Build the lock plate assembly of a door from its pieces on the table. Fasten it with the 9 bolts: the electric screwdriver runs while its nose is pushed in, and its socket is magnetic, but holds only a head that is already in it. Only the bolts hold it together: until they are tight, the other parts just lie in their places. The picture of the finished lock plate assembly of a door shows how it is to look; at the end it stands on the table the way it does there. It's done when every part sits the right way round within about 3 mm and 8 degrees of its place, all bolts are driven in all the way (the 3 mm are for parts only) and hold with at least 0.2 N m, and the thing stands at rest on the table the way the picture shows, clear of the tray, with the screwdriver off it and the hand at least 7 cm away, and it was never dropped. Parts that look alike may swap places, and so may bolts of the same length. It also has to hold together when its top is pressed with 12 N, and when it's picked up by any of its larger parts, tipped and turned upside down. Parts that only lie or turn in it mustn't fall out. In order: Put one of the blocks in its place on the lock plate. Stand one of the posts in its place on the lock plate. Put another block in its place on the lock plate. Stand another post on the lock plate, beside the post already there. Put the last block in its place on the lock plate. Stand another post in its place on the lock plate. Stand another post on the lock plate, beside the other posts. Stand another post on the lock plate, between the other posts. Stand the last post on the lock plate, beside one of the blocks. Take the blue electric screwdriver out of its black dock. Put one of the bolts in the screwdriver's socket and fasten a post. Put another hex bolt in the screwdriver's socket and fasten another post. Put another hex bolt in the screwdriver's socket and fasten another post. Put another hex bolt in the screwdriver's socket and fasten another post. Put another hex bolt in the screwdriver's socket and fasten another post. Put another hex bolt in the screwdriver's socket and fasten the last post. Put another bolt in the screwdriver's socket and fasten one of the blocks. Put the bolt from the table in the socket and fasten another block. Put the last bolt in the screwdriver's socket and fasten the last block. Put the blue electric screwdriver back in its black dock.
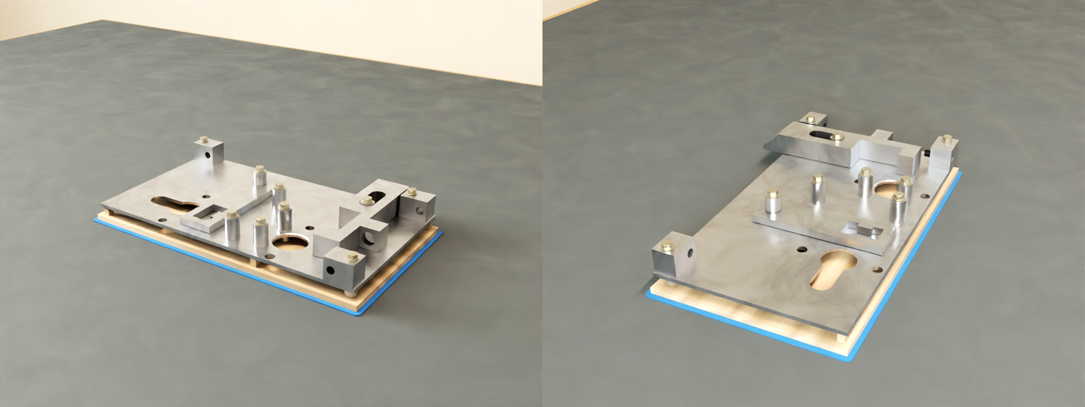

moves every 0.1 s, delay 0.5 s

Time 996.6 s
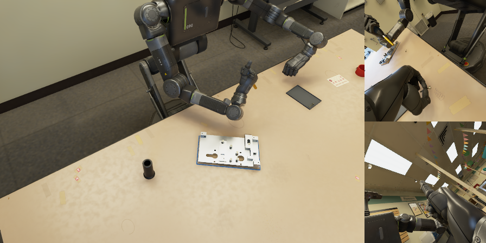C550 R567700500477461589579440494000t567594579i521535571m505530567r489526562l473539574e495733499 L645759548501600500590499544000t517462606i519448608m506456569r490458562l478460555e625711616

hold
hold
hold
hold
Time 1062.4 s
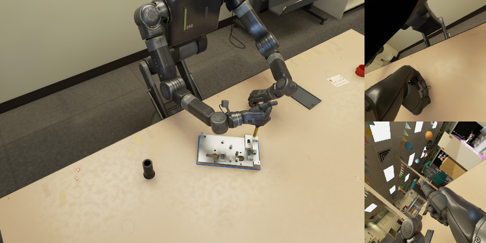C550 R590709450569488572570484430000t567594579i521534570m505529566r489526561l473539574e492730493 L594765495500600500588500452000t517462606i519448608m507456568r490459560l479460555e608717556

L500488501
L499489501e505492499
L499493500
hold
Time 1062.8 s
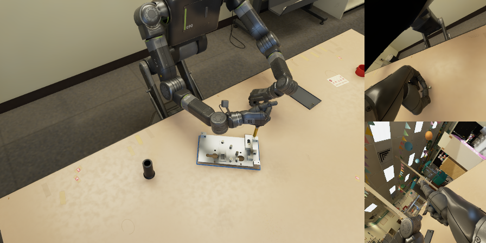C550 R591709450569488572570484430000t567594579i521534570m505529566r489526561l473539574e492730493 L594763495500600500588500452000t517462606i519448608m507456568r490459560l479460555e610715556

hold
hold
L499499501t501499500
hold
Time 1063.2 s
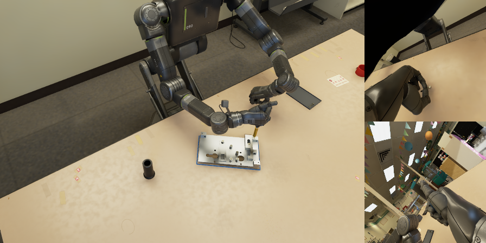C550 R590709450569488572570484430000t567594579i521534570m505529566r489526561l473539574e492730493 L594758495500600499588499452000t517462606i520448608m507456569r490459561l478460556e613711556

hold
Lt500498499
hold
hold
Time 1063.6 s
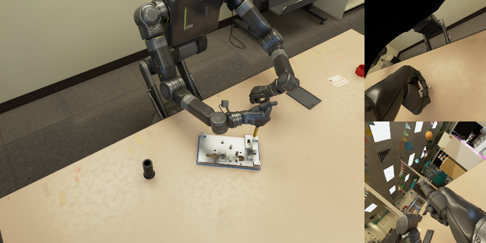C550 R591709450569488572570484430000t567594579i521534570m505529566r489526561l473539574e492730493 L594759495500600500588500452000t517462606i520448608m507456569r490459561l478460556e613711556

hold
hold
hold
hold
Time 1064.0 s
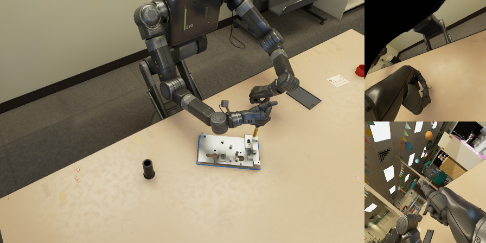C550 R590709450569488572570484430000t567594579i521534570m505529566r489526561l473539574e492730493 L594759495500600500588500452000t518462606i520448608m507456569r490459561l478460556e613712556

hold
hold
hold
hold
hold
hold
hold
Li500502499
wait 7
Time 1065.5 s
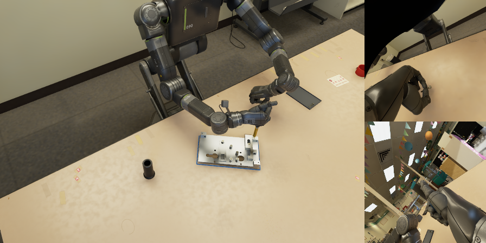C550 R590709450569488572570484430000t567594579i521534570m505529566r489526561l473539574e492730493 L594759495500600500588500452000t518462606i519448608m507456569r490459561l478460556e613712556

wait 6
L499498501501499499500
L499496502503495498500e505495500
L500493503505491496500e509491501
L501491504506487495500e511487502
R499497502 L500490504508485494500
R498493507499498499500 L500491504509484495500
R496488513499496498500e494502498 L500493504510484495500e503496499
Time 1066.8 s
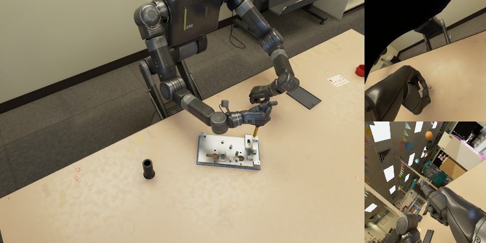C550 R590709450569488572570484430000t567594579i521534570m505529566r489526561l473539574e492731493 L594758495502600502589499455000t518462606i519448608m507456569r490459561l478460556e613711556

R494482519499494496500e489502496 L501494504510484496500
R491479524499492495500e486502495 L501494504510484496500
R488477531498489493500e489501497 L501494503509484497500
R485477535498486491500e491501497 L501495503510484497500
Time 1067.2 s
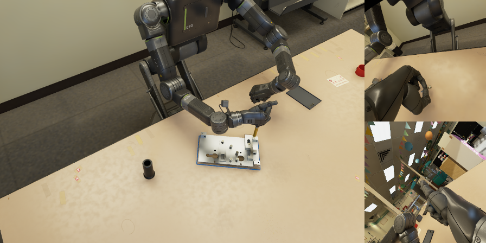C550 R590709451569488572570484430000t567594579i521534570m505529566r489526561l473539574e491730493 L595755497508599512596496471000t518462606i519448608m507456569r490459561l478460556e616707557

R483481534499484490500e494500497 L501496504510484498500
R482487530499483490500 L500497504510484498500
R482491525500483489500 L501497503510484499500
R483493521500483489500 L500497502510484499500
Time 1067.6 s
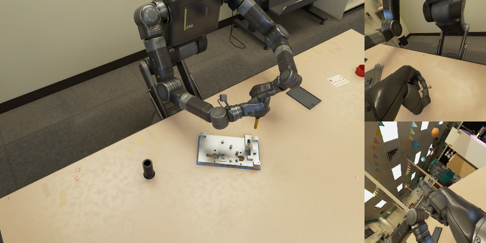C550 R588702460560485578575478438000t567594579i521534570m505529566r489526561l473539574e488732492 L595753499509596528600493493000t518462606i519448608m507456569r490459561l478460556e617706556

R484496518500483490500 L500497503510484500500
R484497515501483490500 L501498503510484501500
R485500514502483490500 L501498503510484501500
R487501514502482490500 L500498503510484501500
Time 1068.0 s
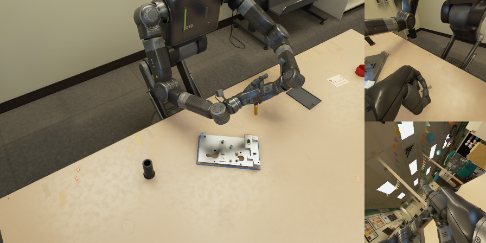C550 R580695474539479590583466456000t567594579i521534570m505529565r489526561l473539574e485732492 L596751501503590543598489515000t518462606i519448608m507456569r490459561l478460556e618706557

R488503514502482490500 L500498503510484502500
R490504514502483490500e518490499 L500498503509484503500
R492507518503483490500e516491500 L500498502509484503500
R493508522503484491500e514493501 L500498502509484504500
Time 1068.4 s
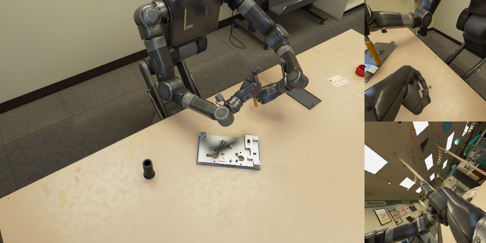C550 R572694482509472596586453478000t567594579i521534570m505529565r489526561l473539574e491731493 L596750502489581557591485538000t518462606i519448608m507456569r490459561l478460556e618707558

R496508525502488494500e508498504 L500498503509484504500
R498507526501492496500e502502504 L500498503509483505500
R500505524e498503502 L500498502508483505500
R501503518500498499500e496502500 L500499503508484506500
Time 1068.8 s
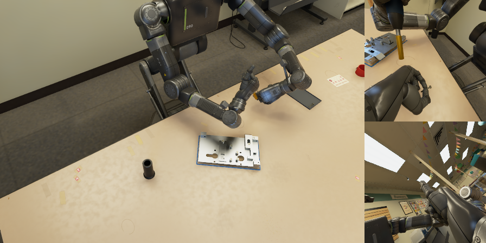C550 R567696488481468593581442497000t567594579i521534570m505529565r489526561l473539574e498728494 L596750503472572563580482557000t518462606i519448608m507456569r490459561l478460556e618708561

R500500510 L500498502507484506500
L499499502508483506500
R499498500499501499500 L500498502507483506500
L499499503507483507500
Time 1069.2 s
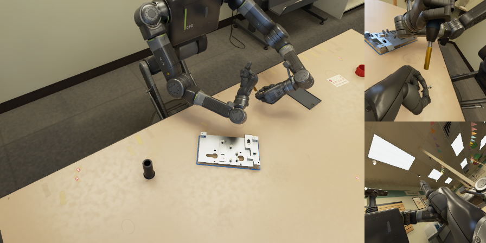C550 R565700497468467589578437505000t567594579i521534570m505529565r489525561l473539574e499728495 L595749504454562563568479570000t518462606i519448608m507456569r490459561l478460556e619710564

L500500503506484507500
R498498501500500499500 L500500502505484507500
L500499502505483508500
L499498503505483508500
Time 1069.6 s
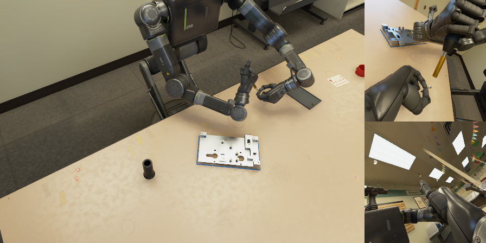C550 R566700500467467589577437506000t567594579i521534570m505529565r489525561l473539574e498729496 L595748505433550555549475583000t518462606i519448608m507456569r490459561l478460556e620714572

L499499503505483508500
L499499502504483509500
L499499502503483509500
L499499502503483509500
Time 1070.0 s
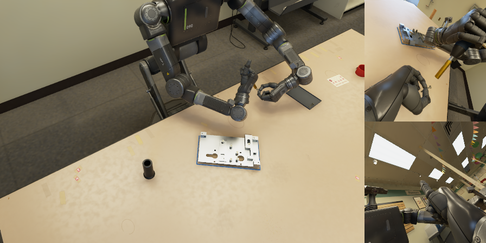C550 R566700500467467589577436505000t567594579i521534570m505529565r489525561l473539574e498729496 L595748505416537540531472591000t518462606i519448608m507456569r490459561l478460556e621718582

L499499502503483509500
L499500503502484508500
L497499502501487507500
L496498500501490506500
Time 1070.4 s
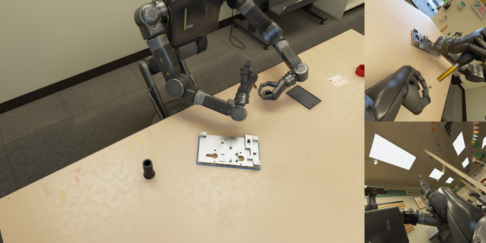C550 R566700500467467589577436505000t567594579i521534570m505529565r489525561l473539574e498729496 L595748505406526522514469594000t518462606i519448608m507456569r490459561l478460556e620720590

L493494498501494503500
L492492497
L493494498
hold
